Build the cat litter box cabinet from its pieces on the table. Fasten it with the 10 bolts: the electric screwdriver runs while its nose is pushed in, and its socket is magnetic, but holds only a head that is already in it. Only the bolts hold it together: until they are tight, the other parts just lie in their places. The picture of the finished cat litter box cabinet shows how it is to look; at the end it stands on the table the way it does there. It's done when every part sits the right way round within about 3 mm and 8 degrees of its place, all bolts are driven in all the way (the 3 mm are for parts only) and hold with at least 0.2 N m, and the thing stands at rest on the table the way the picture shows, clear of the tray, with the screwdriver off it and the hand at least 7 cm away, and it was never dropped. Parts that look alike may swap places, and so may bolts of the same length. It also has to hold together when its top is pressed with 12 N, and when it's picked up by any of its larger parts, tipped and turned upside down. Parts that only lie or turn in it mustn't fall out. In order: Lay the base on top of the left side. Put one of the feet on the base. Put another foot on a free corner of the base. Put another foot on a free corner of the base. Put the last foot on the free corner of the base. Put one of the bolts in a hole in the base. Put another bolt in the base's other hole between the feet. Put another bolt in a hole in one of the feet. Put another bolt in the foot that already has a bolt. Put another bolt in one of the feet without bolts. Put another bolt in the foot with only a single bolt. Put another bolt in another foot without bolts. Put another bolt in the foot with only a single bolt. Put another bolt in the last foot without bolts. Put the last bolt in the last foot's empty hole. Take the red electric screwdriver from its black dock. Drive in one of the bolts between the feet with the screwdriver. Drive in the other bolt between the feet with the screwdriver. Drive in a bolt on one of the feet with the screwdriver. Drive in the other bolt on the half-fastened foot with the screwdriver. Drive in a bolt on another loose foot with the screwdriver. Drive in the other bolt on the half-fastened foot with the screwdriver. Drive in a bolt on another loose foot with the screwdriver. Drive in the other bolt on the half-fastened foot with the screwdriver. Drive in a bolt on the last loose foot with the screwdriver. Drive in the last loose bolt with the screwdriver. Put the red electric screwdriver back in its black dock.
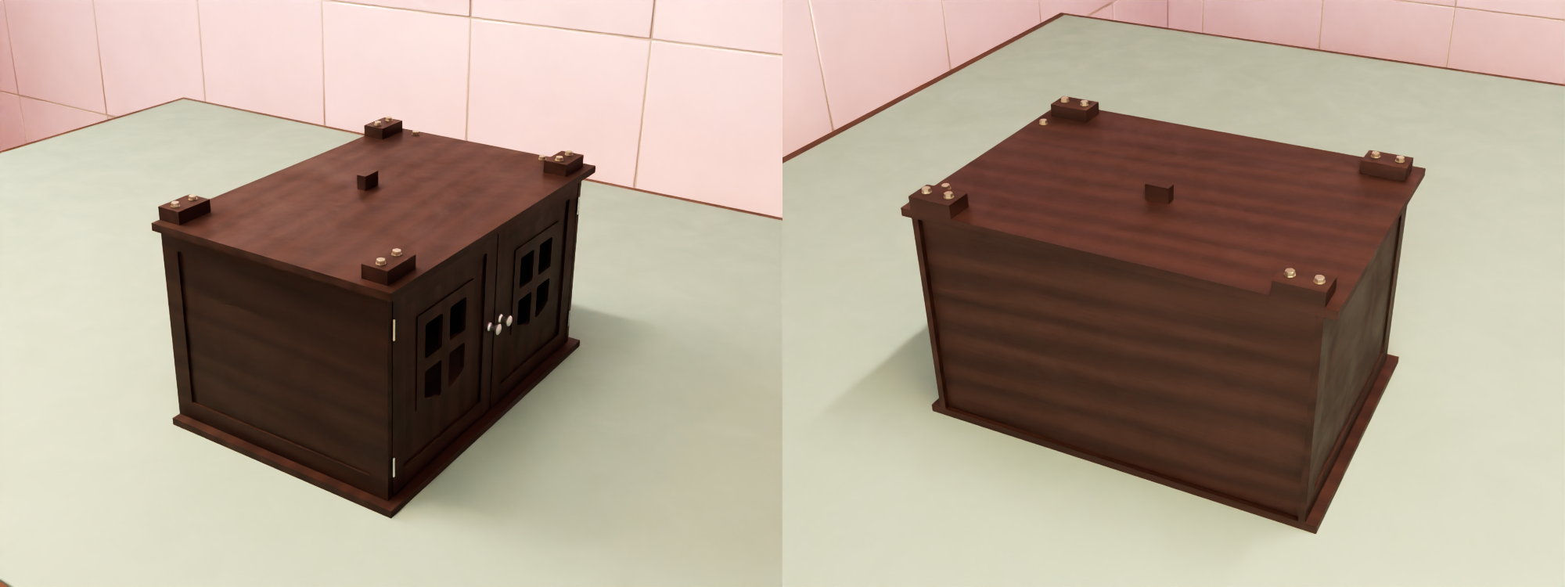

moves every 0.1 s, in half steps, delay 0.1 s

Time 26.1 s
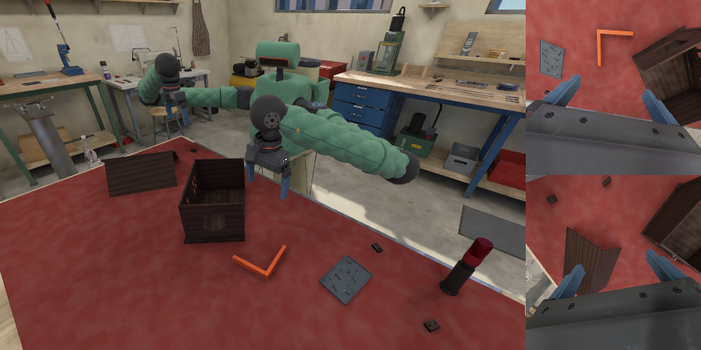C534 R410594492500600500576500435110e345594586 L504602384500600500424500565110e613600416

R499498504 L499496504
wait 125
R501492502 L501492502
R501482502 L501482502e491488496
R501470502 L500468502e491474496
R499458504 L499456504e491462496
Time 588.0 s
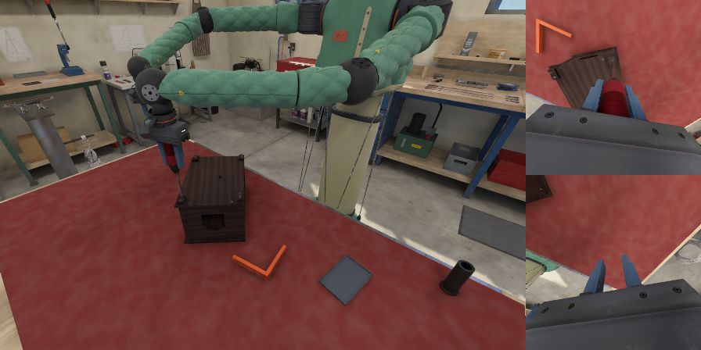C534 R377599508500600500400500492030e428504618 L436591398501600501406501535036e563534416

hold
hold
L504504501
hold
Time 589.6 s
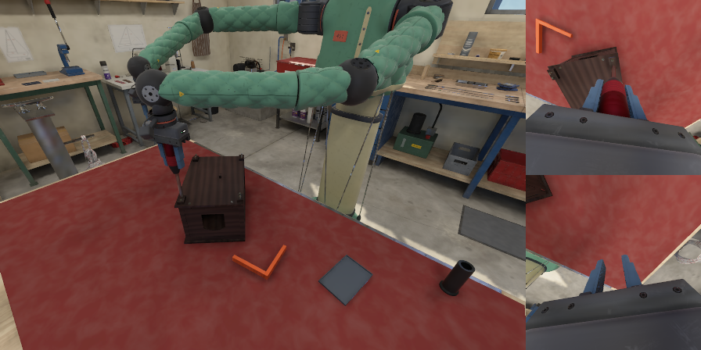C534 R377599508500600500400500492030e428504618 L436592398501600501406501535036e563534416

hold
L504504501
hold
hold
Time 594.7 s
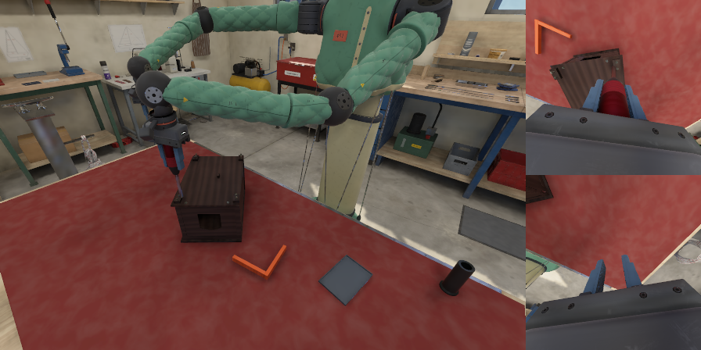C534 R377599508500600500400500492030e428504617 L436593397501600501406500535036e557556433

hold
hold
hold
hold
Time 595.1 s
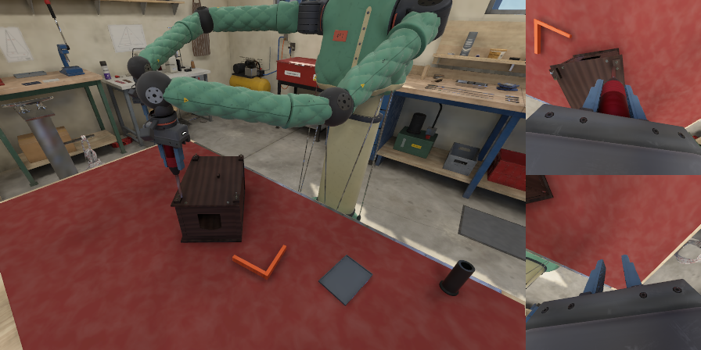C534 R377599508500600500400500492030e428504617 L436593397500600501406500535036e558556433

hold
hold
hold
hold
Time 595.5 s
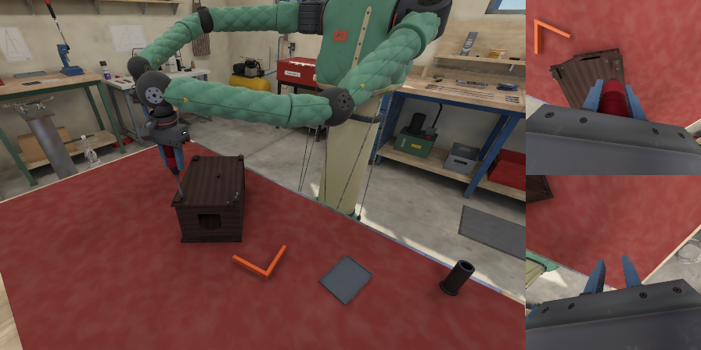C534 R377599508500600500400500492030e428504617 L436593397500600501406500535036e558556433

hold
hold
hold
hold
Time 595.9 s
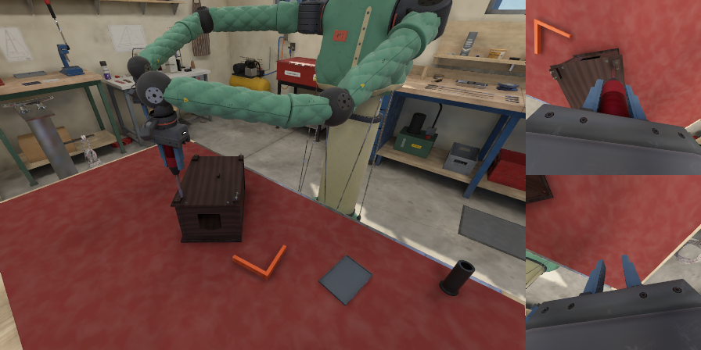C534 R377599508500600500400500492030e428504617 L436593397500600501406500535036e558556433

hold
hold
hold
hold
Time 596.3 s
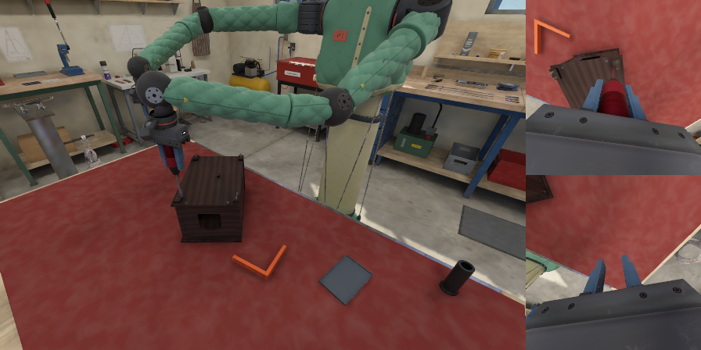C534 R377599508500600500400500492030e428504617 L436593397500600501406500535036e558556433

hold
hold
hold
hold
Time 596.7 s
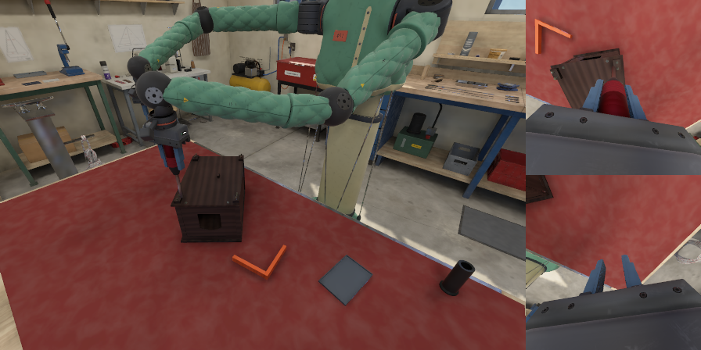C534 R377599508500600500400500492030e428504617 L436593397501600501406500535036e557556433

hold
hold
L505500503
L505492503
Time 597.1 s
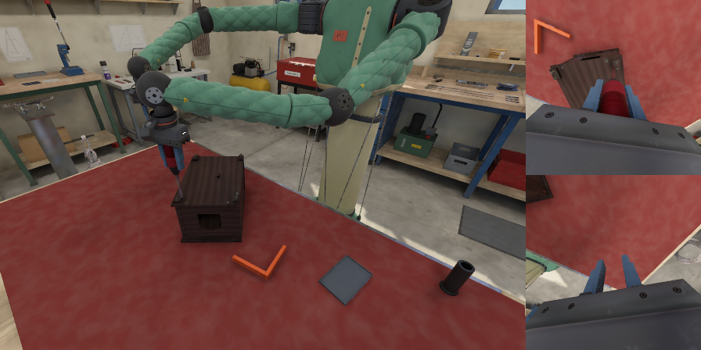C534 R377599508500600500400500492030e428504617 L436593397501600501406500535036e558556433

L504480501
L504468501
L504456509
L505460532
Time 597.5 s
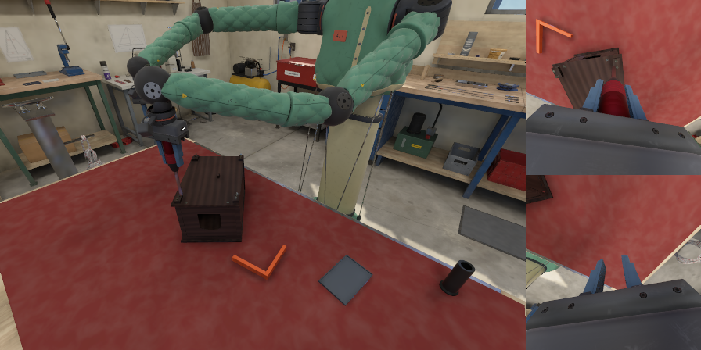C534 R376600508500600500400500492030e428504618 L436589398501600501406500535036e557556432

L502472558
L499484580
L494492593
L493496597
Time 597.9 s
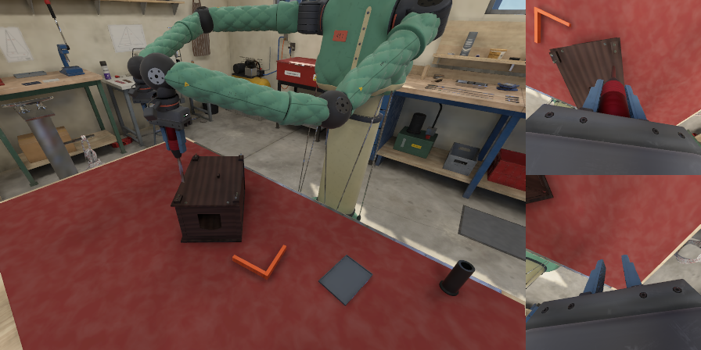C534 R377599508500600500400500492030e428504618 L436584410500600501406500535036e558559434

L493496599e480498522
L495496598e488482497
L498494596e489466485
L498494594e486460488
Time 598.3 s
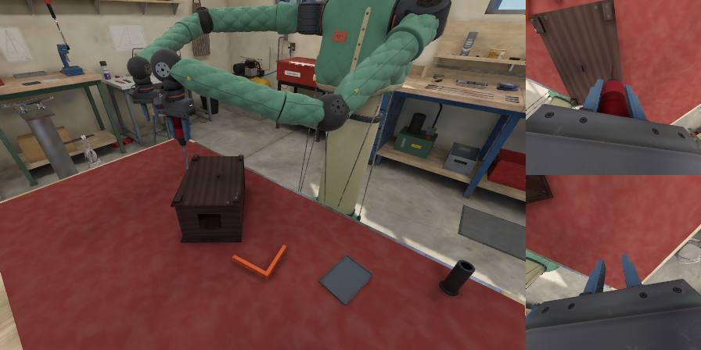C534 R376600508500600500400500492030e428504618 L434585431501600500406500535036e557563437

L497492592e480464499
L496494585e476468507
L497496571
L500502553e477484519
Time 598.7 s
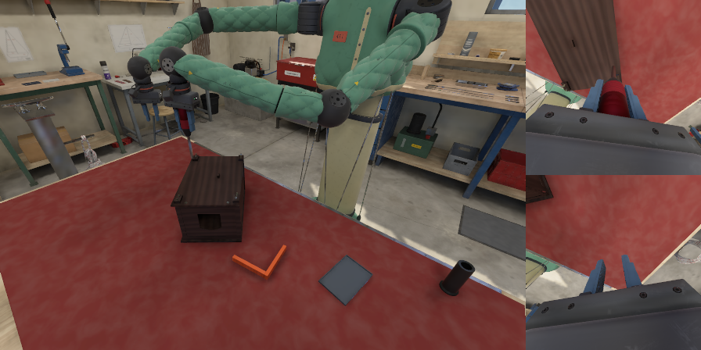C534 R377599508500600500400500492030e428504618 L433585450501600501406500535036e557558434

L502508533e483484512
L503502513
hold
hold
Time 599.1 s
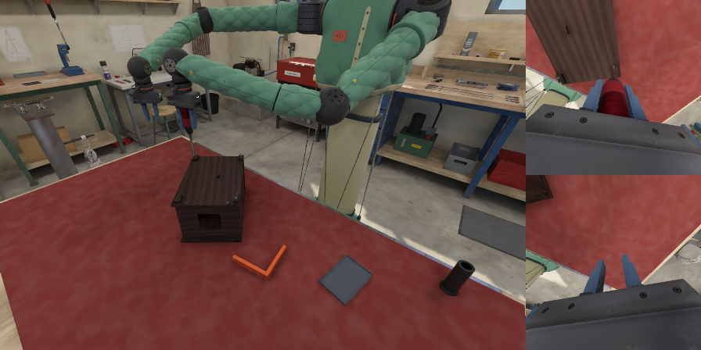C534 R377600508500600500400500492030e428504617 L433587456501600501406500535036e556557435

hold
hold
hold
hold
hold
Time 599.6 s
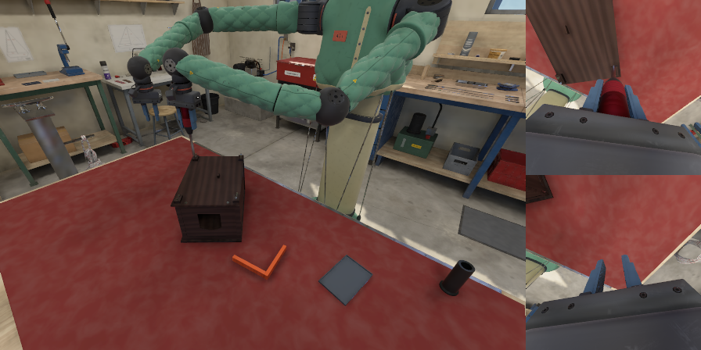C534 R377599508500600500400500492030e428504618 L433587456501600501406500535036e556557435

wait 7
L503496503
L502500511
L502504519
L502504517
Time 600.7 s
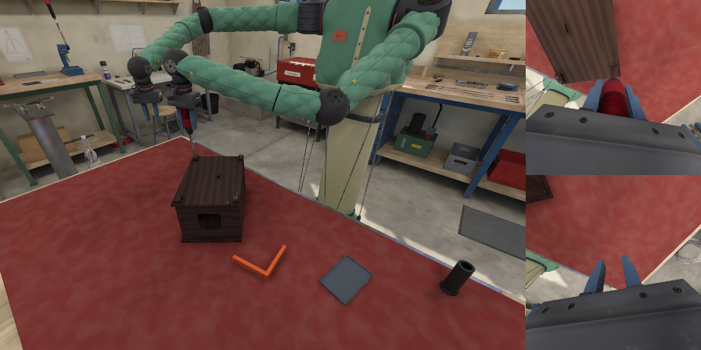C534 R377599508500600500400500492030e428504618 L433587457501600501406500535036e556557435

L504504509
L503502503
L504502501
L504498499
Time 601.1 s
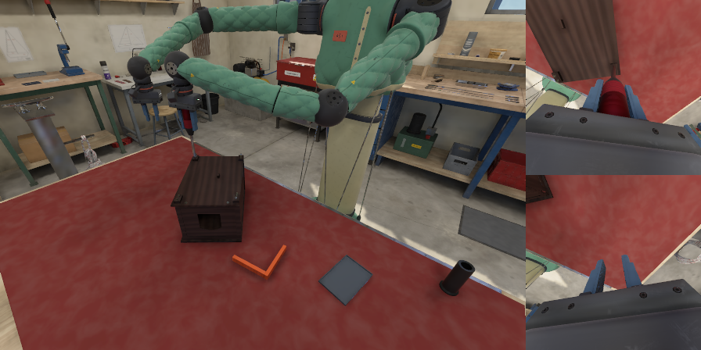C534 R377600508500600500400500492030e428504618 L433589459501600501406500535036e556559437

hold
L502496500
L500496502
hold
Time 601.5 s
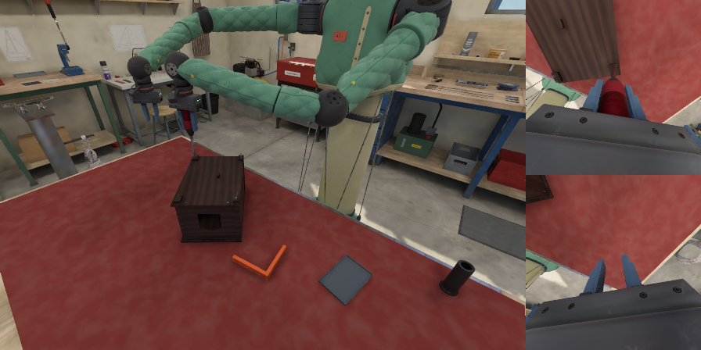C534 R377599508500600500400500492030e428504618 L432590459501600502406500535036e556559437

L500494498
L503494497
L505496497
L508496502
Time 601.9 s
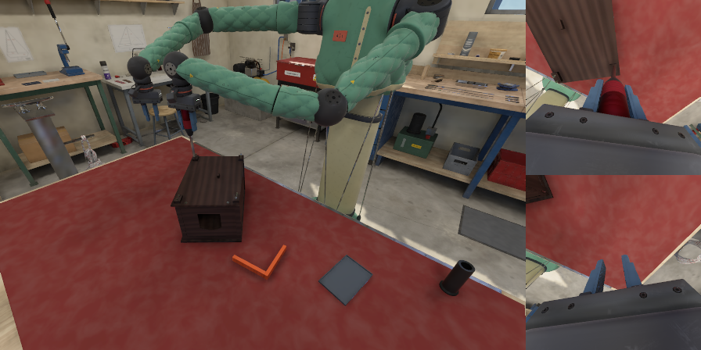C534 R377600508500600500400500492030e428504617 L432589458501600502406500535036e555558437

L507496504
hold
L503496505
L501496504
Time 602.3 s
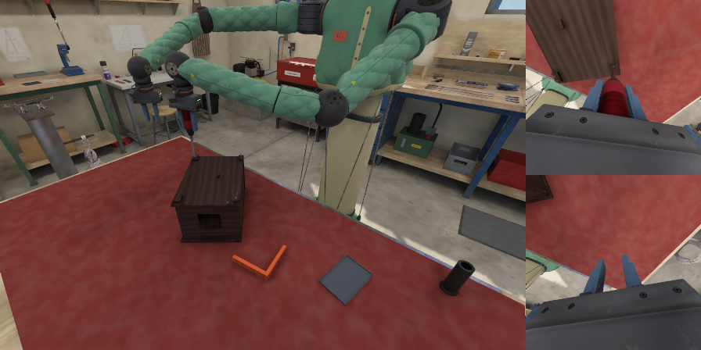C534 R377599508500600500400500492030e428504617 L433590459500600501406500535036e556559437

hold
L500496500
hold
L502498499
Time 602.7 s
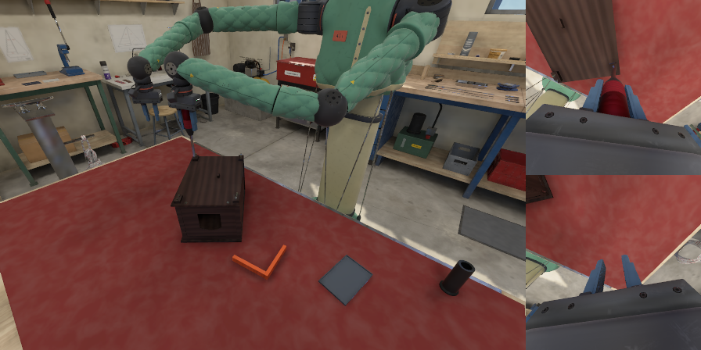C534 R377599508500600500400500492030e428504617 L432590459501600501406500535036e555559437

L506500499
hold
hold
hold
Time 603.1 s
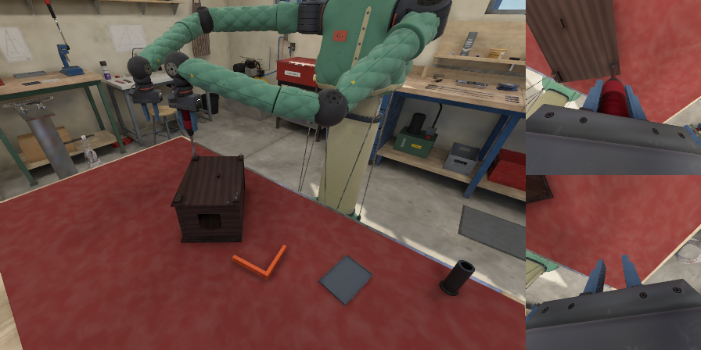C534 R377599508500600500400500492030e428504617 L432590459501600501406500535036e555559437

hold
hold
hold
hold
